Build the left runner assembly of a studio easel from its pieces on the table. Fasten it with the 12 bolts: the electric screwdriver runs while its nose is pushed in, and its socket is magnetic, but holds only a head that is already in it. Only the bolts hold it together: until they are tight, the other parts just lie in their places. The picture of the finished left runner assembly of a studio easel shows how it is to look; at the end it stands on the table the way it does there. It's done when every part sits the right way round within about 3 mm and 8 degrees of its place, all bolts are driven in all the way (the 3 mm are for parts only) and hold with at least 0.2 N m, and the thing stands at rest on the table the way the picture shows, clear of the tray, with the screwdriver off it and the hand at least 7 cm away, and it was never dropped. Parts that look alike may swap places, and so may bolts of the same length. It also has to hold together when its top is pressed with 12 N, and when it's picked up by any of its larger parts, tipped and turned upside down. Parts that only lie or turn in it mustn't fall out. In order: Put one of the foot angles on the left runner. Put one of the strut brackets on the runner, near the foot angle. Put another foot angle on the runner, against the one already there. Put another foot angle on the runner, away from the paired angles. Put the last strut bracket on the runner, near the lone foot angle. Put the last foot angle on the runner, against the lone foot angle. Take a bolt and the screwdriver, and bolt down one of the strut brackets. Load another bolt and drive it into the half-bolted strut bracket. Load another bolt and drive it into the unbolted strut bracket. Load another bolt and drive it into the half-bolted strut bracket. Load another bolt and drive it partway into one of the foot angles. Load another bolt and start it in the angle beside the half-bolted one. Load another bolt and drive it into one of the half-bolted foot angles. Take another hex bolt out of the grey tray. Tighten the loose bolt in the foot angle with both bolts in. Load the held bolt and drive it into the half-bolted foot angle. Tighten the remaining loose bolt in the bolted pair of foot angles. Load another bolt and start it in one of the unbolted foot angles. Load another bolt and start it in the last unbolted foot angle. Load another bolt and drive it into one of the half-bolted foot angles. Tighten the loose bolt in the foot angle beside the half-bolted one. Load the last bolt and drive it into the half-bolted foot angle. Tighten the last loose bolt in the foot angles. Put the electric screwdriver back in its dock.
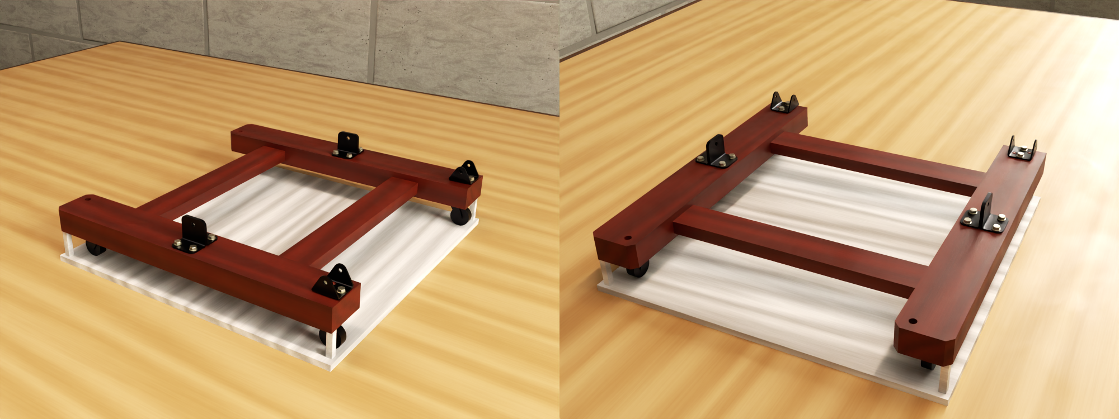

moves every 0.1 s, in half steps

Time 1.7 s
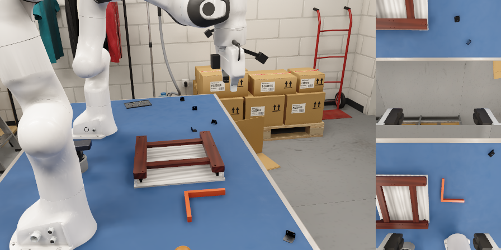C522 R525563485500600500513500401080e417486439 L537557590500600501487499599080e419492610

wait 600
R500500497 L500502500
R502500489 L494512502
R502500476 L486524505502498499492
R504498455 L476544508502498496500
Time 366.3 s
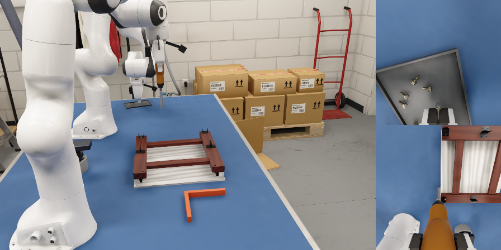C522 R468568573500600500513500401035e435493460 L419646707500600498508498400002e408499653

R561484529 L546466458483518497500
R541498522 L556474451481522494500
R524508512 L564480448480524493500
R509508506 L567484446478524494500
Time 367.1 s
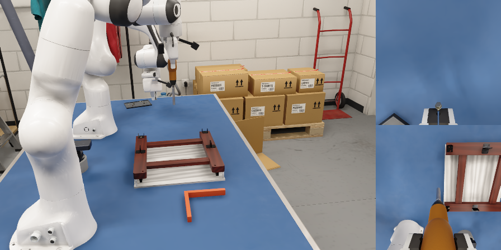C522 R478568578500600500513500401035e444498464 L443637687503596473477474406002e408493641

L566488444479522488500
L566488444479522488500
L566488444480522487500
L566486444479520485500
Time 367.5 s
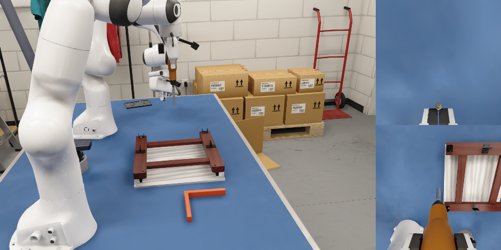C522 R478568578500600500513500401035e444498464 L458634674505590457458463417002e411494640

L564486442479520485500
L559486442481520484500e510506507
L556488438481520484500
L548488434481518481500
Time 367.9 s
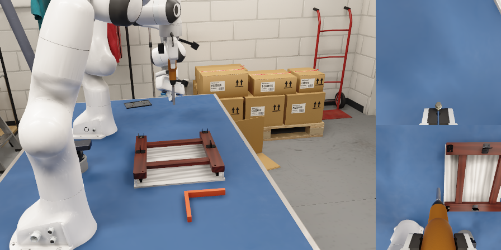C522 R478567578500600500513500401035e444498464 L471631661506583444442458431002e414495640

L543486426480518483500
L533484423480518480500
L525484419480518480500
L515484419480516480500
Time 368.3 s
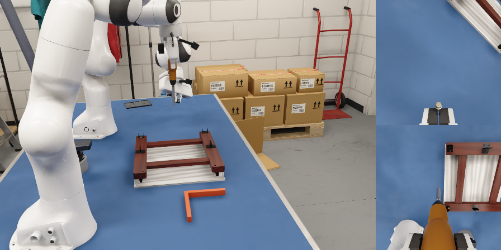C522 R478568578500600500513500401035e444498464 L478628645508573432427458446002e415495638

L508484417481514481500
L503484416480514480500
L498486417482514479500
L498486417482514479500
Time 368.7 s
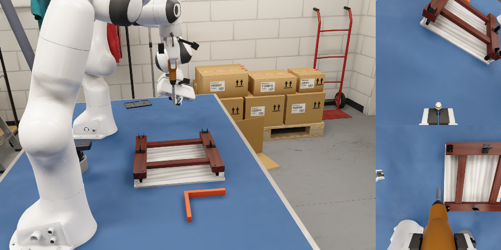C522 R478568578500600500513500401035e444498464 L479625627510562422416463460002e415493635

L499484418482514479500
L499482418481514477500
L498482417481512477500
L499486414482510479500
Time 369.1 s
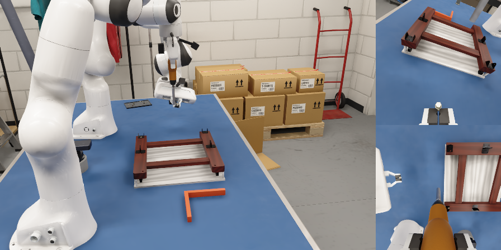C522 R478568578500600500513500401035e444498464 L479621609511549414407474473002e416493631

L500486416483510477500
L501486417482510476500
L501486417482508476500
L498488420482508476500
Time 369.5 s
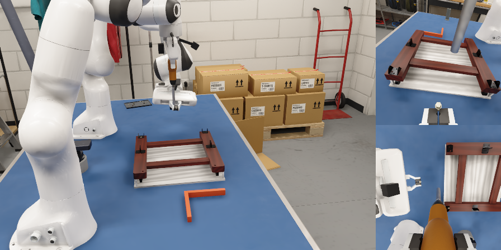C522 R478568578500600500513500401035e444498464 L479618591512536407402488483002e418493629

L498488427483506477500
L500490443487504482500
L499492461492502489500e510506507
L500496480495502494500
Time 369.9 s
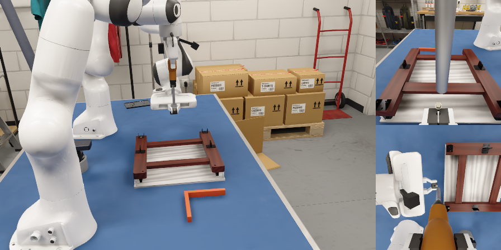C522 R478568578500600500513500401035e444498464 L478616579512526404401500487002e421494629

hold
L500500500
hold
hold
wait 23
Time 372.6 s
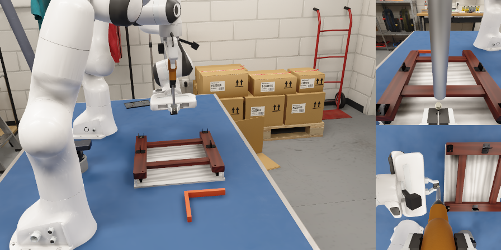C522 R478568578500600500513500401035e444498464 L478616578512525404401501488002e421495630

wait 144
R502500499
R502504499
R503510498
R503512498503500500500
